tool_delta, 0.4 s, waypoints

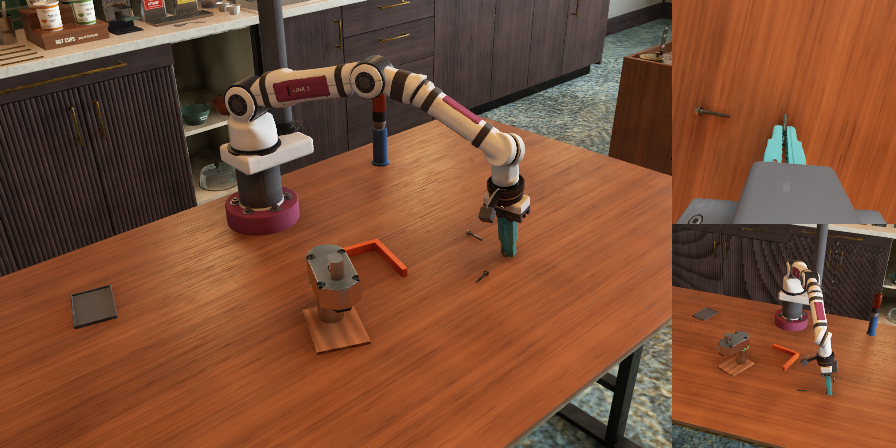R 313 722 1156, 14 98 16, 74 1 -68, 4. Camera 737, -3 49 87, 100 5 0

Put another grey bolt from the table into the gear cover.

R500500498500500500496
